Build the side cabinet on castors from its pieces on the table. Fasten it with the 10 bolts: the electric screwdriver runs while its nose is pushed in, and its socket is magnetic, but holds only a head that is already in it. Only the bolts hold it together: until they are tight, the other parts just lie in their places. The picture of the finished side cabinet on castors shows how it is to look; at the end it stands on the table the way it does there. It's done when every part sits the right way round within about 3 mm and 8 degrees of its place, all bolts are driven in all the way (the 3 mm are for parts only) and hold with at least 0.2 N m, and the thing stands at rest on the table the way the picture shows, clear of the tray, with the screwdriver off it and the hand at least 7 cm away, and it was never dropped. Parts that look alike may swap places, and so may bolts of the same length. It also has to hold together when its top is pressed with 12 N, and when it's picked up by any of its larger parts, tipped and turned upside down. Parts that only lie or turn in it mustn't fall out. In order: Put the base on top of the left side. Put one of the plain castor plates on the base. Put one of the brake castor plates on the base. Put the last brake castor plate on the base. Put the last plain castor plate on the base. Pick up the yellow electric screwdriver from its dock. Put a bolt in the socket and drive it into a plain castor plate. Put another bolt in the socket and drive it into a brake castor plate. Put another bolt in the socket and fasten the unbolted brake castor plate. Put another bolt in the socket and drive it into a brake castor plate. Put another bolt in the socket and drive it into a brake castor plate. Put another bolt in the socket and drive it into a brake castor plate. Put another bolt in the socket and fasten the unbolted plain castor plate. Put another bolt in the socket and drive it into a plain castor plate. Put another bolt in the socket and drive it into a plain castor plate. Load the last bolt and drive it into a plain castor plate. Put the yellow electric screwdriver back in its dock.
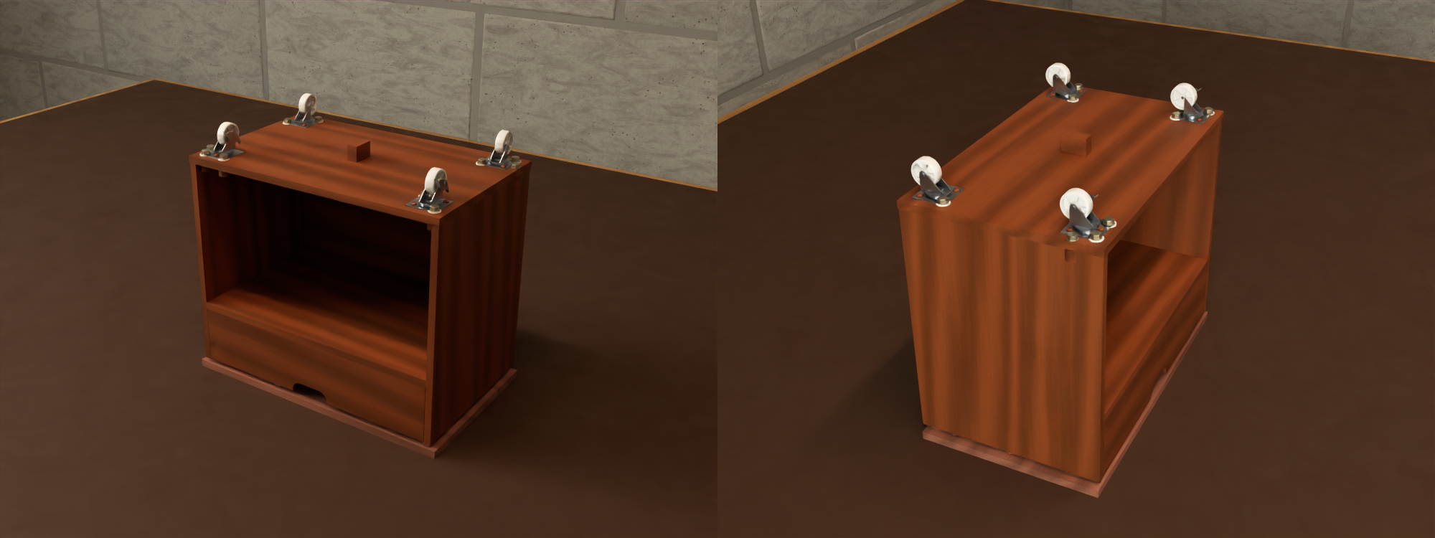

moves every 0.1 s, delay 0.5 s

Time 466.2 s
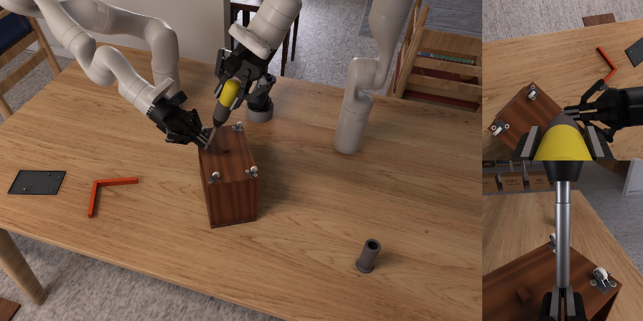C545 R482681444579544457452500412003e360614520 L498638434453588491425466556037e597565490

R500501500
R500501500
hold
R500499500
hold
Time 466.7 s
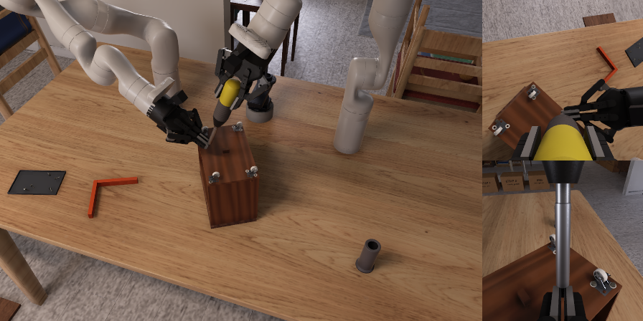C545 R482680444579544457452500412002e360614520 L498637434453588491424466556037e597565490

hold
hold
hold
hold
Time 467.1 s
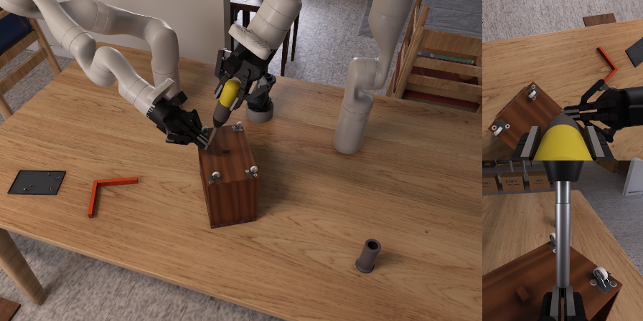C545 R482681444579544457452500412002e359615520 L498638434453588491424466556037e597565490

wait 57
R500499500500500499514
R500500499500500499511
hold
hold
R500501501 L500497499500500501500
R498501502
R496501503
R491499505
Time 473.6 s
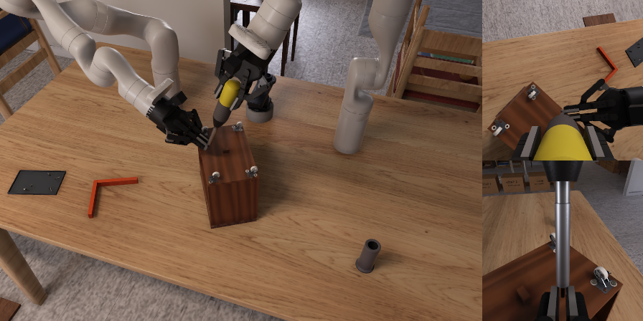C545 R482681444579543457452500412018e359615520 L498638434454588491424466556037e597565490

R485498509
R475498511503502501500 L499498503500501500500
R469500514508504501500 L497498506499503499500
R462503514514506501500 L491497514496507497500
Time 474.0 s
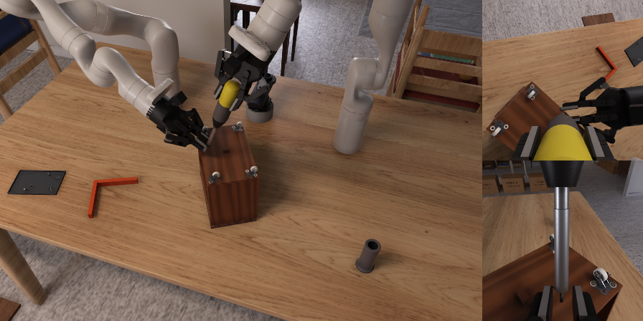C545 R482681444579543457452500412017e359616520 L497638434453588491425465556037e597565490

R457508512519509501500 L485496523493512495500
R454512510522511502500 L479495532492517493500
R453514509522512502494 L475496536491520492500
R452515508522513503500 L474498538491521492500
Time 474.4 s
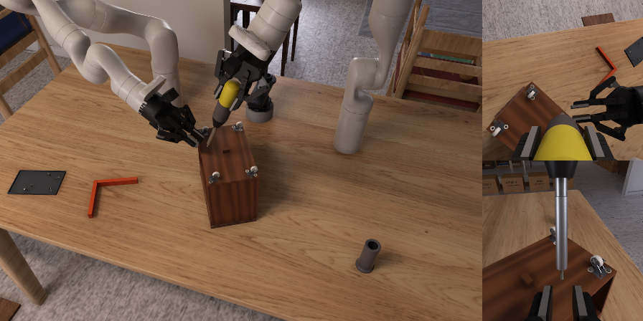C545 R475680448578544456451502413017e356614528 L497638434453588491425465556037e597565490

R453516507521514503500 L474499539492521493500
R454516506520515503505 L477503535493520493500
R453517506520515504500 L480508530494517494500
R453518505520516505500 L486512522496512496500
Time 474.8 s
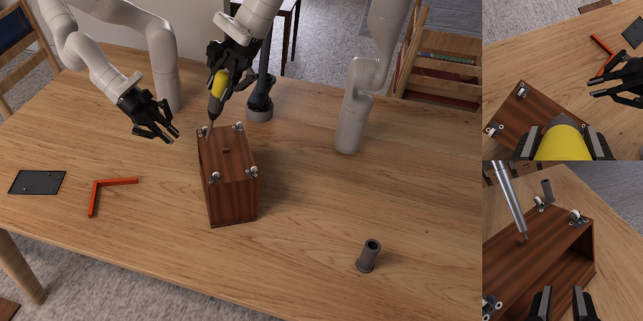C545 R458683453572556460440522423017e361602543 L491637444458590491434476571037e594565488

R452518505519517505500 L492513513498507498500
R453518505518518506500 L497511504499503499500
R454519505517518506500 L499507501
R455520504516518507500
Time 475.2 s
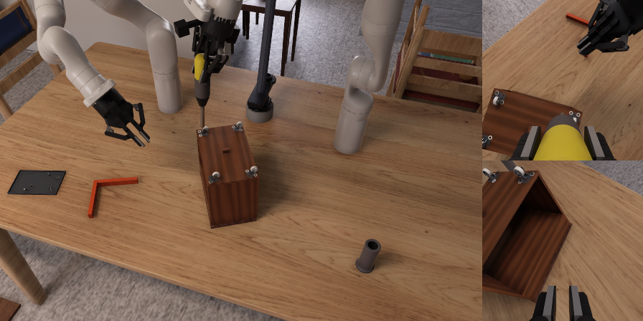C545 R440689455563569464427538443011e372590547 L481637458466594491454492589037e584568480

R455521505516519507500 L501500500
R455521506515520508500
R453521507514520508500
R454520506512520509500
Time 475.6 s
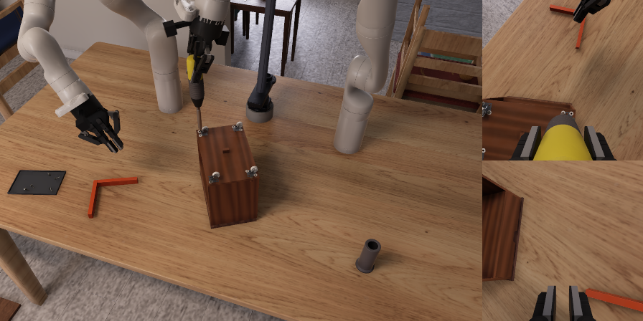C545 R417698458549583473413544479011e381584543 L476643466470595491469499595037e578569478

R454521506511520509500
R455523506511520510500
R456525506511521510500
R461526504509521510500
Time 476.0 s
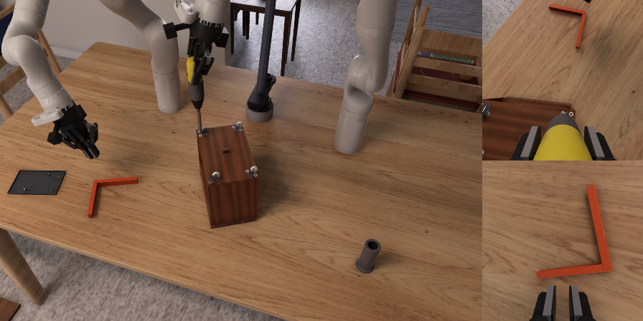C545 R400706460536591480408539510011e385583534 L476644466470595491469499595037e578569478

R465527503508520510500
R474523502506515509500
R484517501504510507500
R491509500502506505500
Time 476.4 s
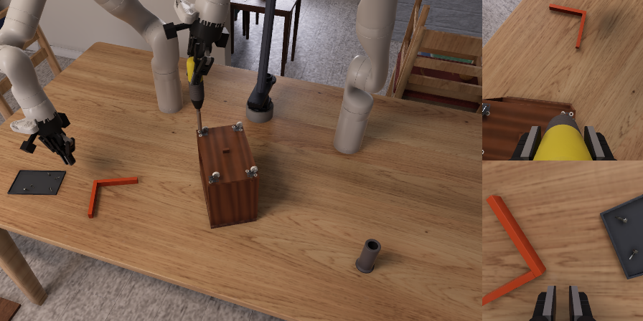C545 R377716463518598490414521547011e387585524 L476644466470595491469499595037e578569478

hold
hold
hold
R500500500
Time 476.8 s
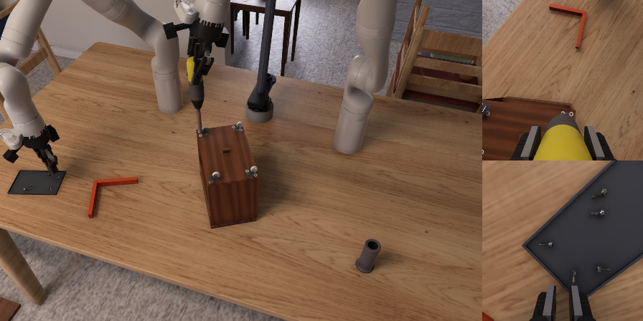C545 R363727465504600499430504571011e388591512 L476644466470595491469499595037e578569478

hold
hold
hold
hold
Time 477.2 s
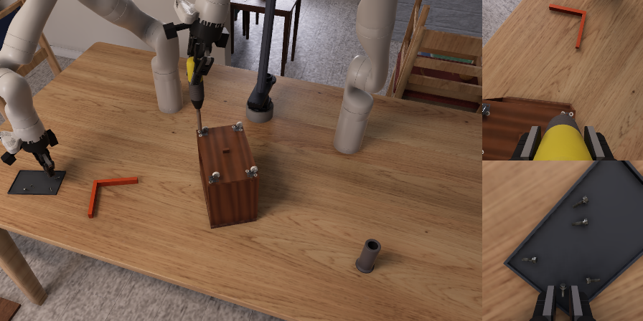C545 R360729465500600500433500575011e390592509 L476644466470595491469499595037e578569478

hold
hold
hold
hold
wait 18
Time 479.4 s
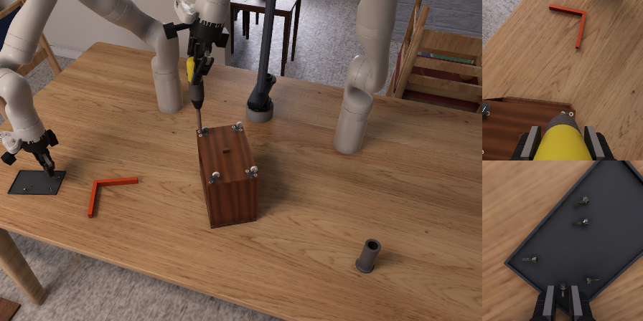C545 R360729465500600500433500574011e390591509 L476644466470595491469499595037e578569478

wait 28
R500501500
R500504500 L500500501
R500507500 L500502501
R500510500500501500500 L500505501
R499511500 L500505500
R500512501 L501505500
R500509501 L501504500
R500506500 L500503500
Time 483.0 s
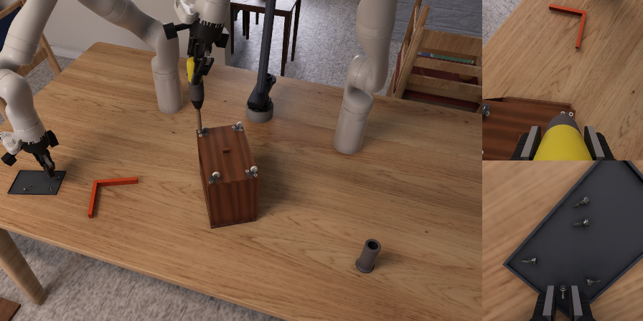C545 R360731465500600500433500575011e389592509 L476645466470595491469499595037e578569478

R500504500
hold
hold
R500501500500500500494
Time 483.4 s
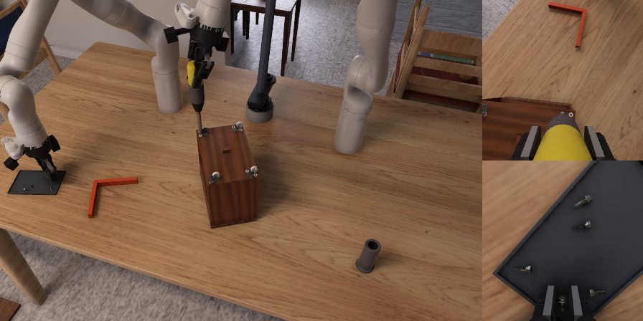C545 R360735465500600500434500575011e388594507 L476648466470595491469499595037e578569477

R500501500500500500494
R500501500500500500494
R500501500500500500494
hold
hold
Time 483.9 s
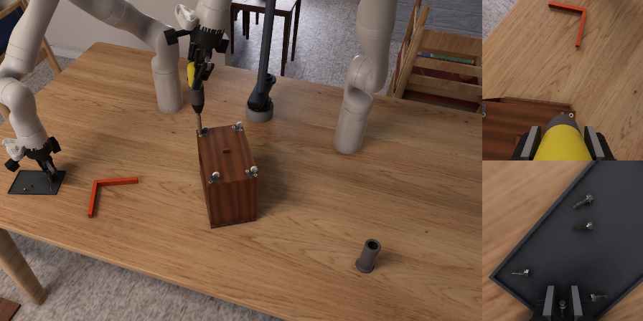C545 R360736465500600500434500575011e387595506 L476648466470595491469499595037e578569477

hold
hold
hold
hold
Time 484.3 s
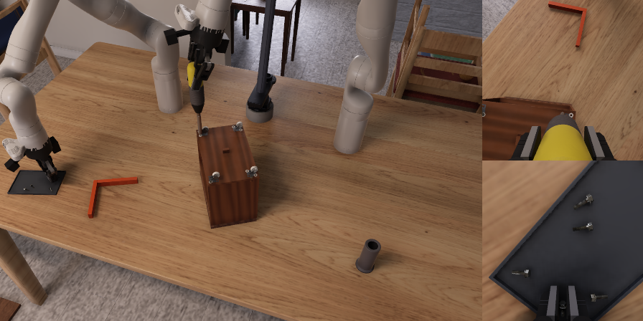C545 R360736465500600500434500575006e387595506 L476648466470595491469499595037e578569477

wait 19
R500500500
R500499501
R499497500 L500500501
R497494498 L500502501
R494494495 L500503500
R492497492 L500503500
R491500491
R493502493 L501504500
R494503495
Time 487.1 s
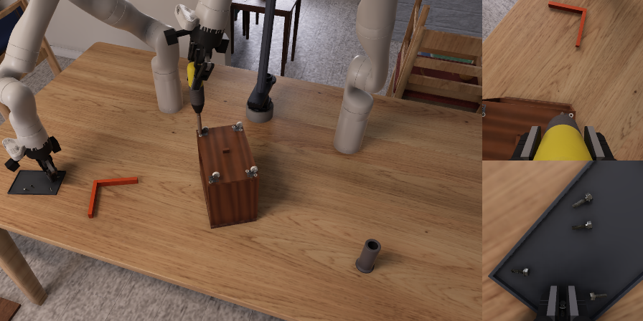C545 R360736465500600500434500575006e387595506 L476648466470595491469499595037e578569477

R497504497 L501504500
R499504499
R500504500 L501505499
L501505499
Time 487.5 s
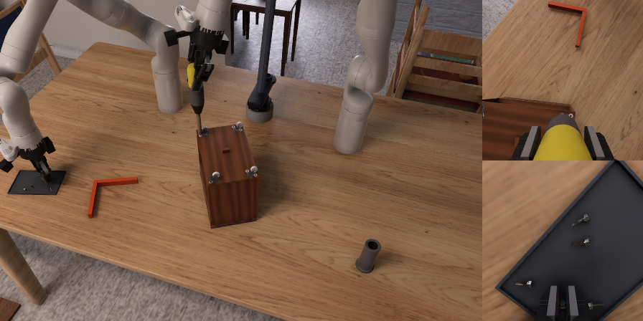C545 R357734462500600500434500575006e386596506 L476649466470595491469499595037e578569477

hold
hold
L500504500
hold
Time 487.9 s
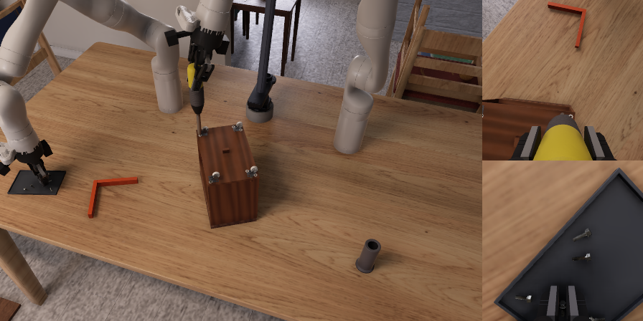C545 R355736460500600500434500575006e385598505 L476649467470595491469499595037e579569478

hold
hold
hold
hold
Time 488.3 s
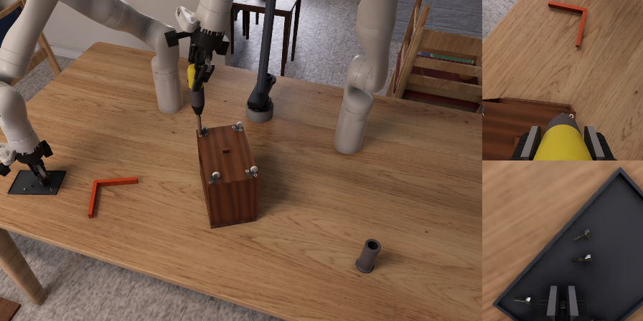C545 R355736460500600500434500575006e385598504 L476650466470595491469499595037e578569477

hold
hold
hold
hold
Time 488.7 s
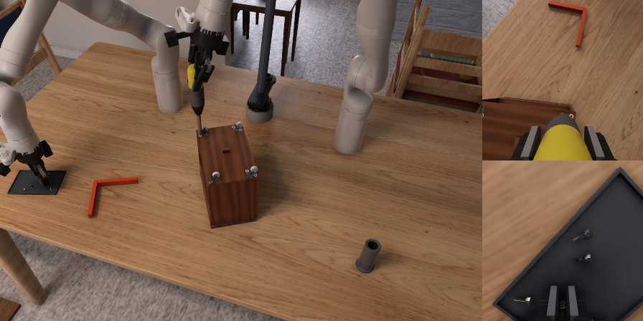C545 R355736460500600500434500575006e385598504 L476650466470595491469500595037e578569477

hold
hold
hold
hold
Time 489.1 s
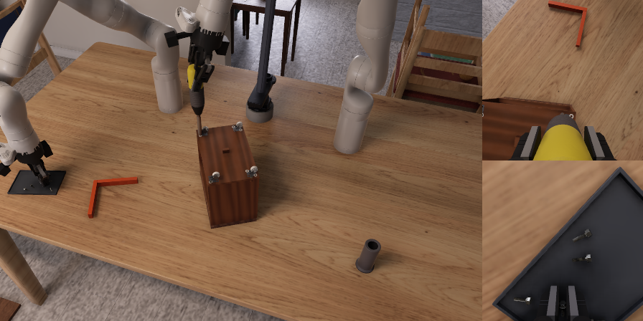C545 R355736460500600500434500575006e385598504 L476650466470595491469499595037e578569477

hold
hold
hold
hold
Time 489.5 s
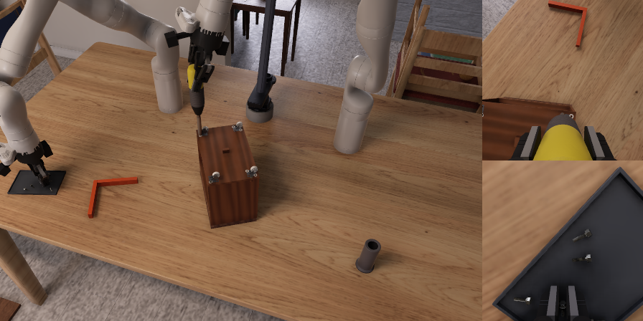C545 R355736460500600500434500575006e385598504 L476650466470595491469499595037e578569477

R500500500500500500514
R500500500500500500505
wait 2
R500499500
R500497500
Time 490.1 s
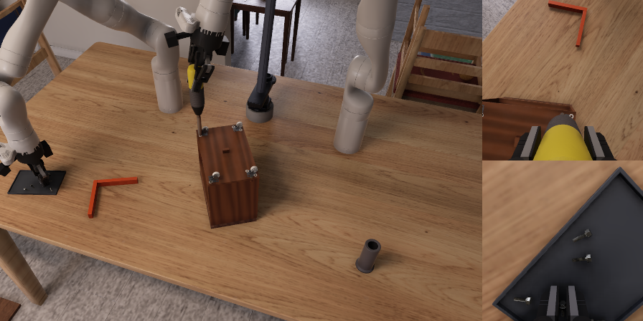C545 R355736460500600500434500575006e385598504 L476650466470595491469499595037e578569477

R502492502
R505485505500500500503
R508484506
R509488506500500500496
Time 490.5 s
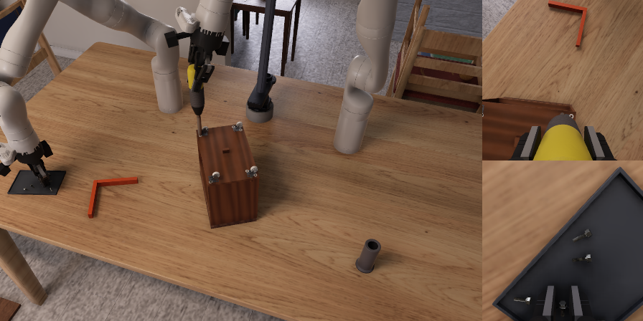C545 R355736460500600500434500575011e385598504 L476650466470595491469499595037e578569477

R509494506
R504497503
hold
hold
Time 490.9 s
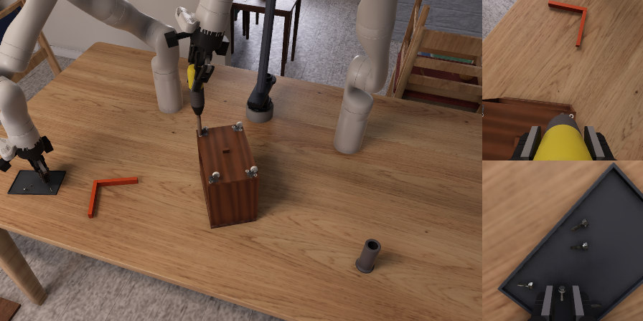C545 R357732462500600500434500575015e387596506 L476650466470595491469499595037e578569477

hold
hold
hold
hold
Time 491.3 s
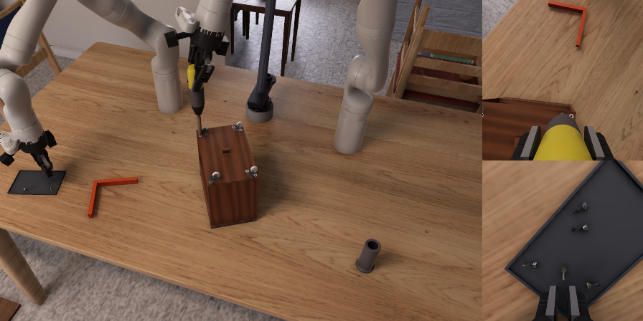C545 R359729464500600500434500575008e389592509 L476650466470595491469499595037e578569477

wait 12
R500501500
R500504500500501500500
R500508501
R500511501
R500512501500501500500
R500512501
R500509500
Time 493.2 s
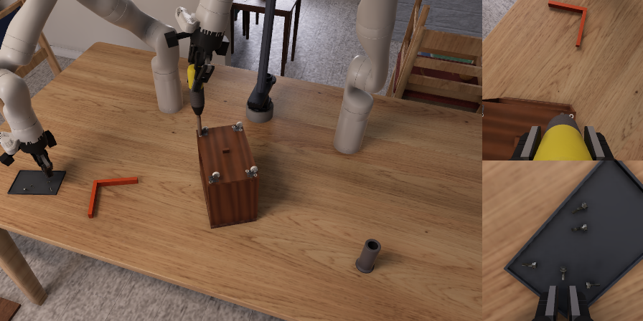C545 R359729464500600500434500575008e389592509 L476650466470595491469499595037e578569477

R500505500
R500503500
R500502500
R500502500500500500495
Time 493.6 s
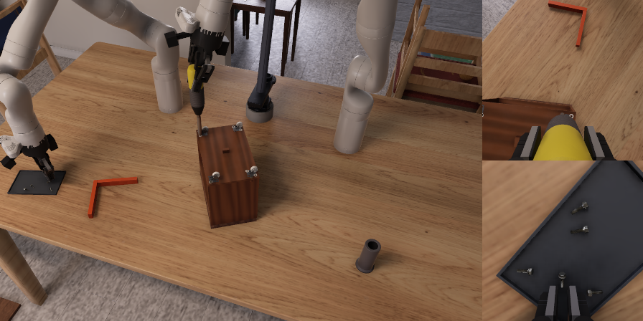C545 R359734464500600500435500576008e388594507 L476650466470595491469499595037e578569477

hold
hold
hold
hold
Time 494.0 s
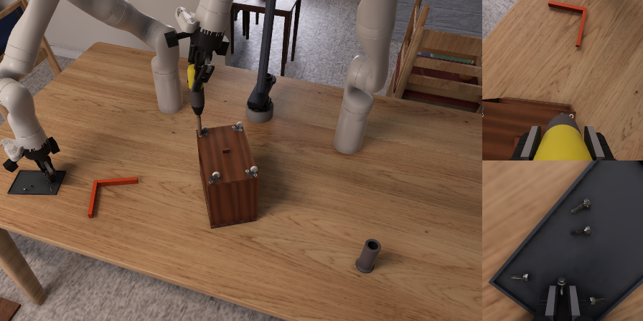C545 R359736464500600500435500576008e387596506 L476650466470595491469499595037e578569477

hold
hold
hold
hold
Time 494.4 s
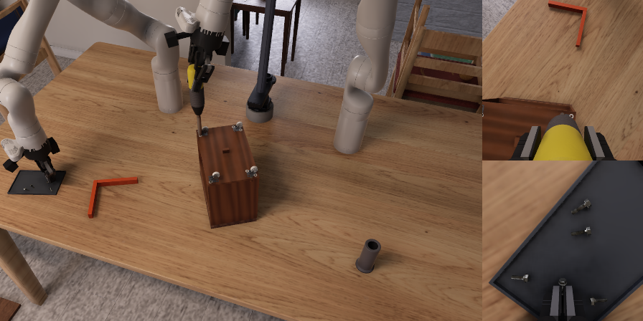C545 R359736464500600500435500576002e387596506 L476650466470595491469499595037e578569477

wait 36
R500501500
R500498500
R501494500
R502484500500497499500
R506477499500494498500e502489514
R514471497501487496500
R526470495502479494500 L500504499
R533471493501474492500
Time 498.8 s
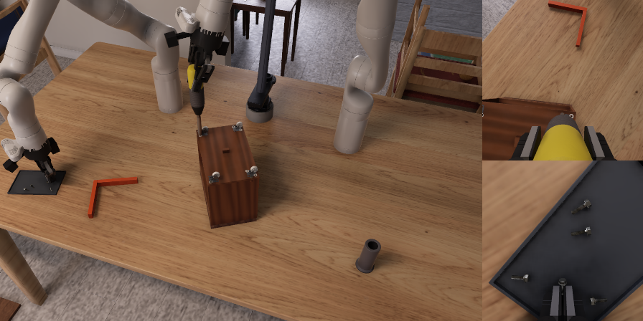C545 R359736464500600500435500576002e387596506 L476650466470595491469499595037e578569477

R539474492500472491500 L500504500
R543477492500471490500
R545479490499471490500
R545480491498471489500 L501503500
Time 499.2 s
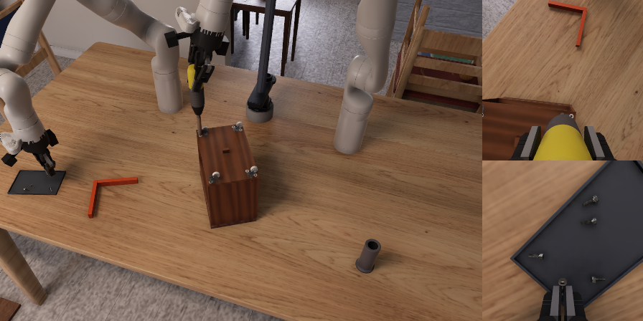C545 R363727464503600501428502569002e388591510 L476650466470595491469499595037e578569477

R546479491497471488500
R546479491497472488500
R547480490496472488500 L500504499
R548483491494472488500
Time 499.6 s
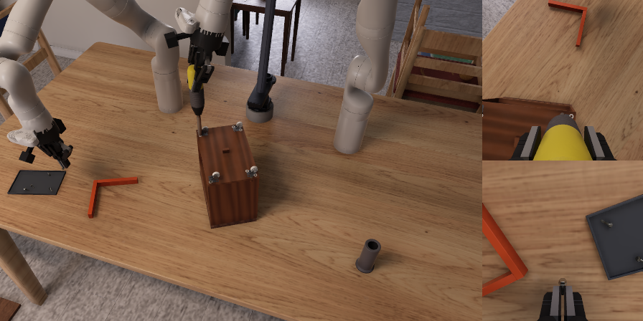C545 R379715461514599505407511534002e390588515 L476650466470595491469499595037e578569477

R548485491493473488500 L500504500
R548485491493473487500e491511492 L501504500
R547485491493473487500
R545486491491474487500 L501504500
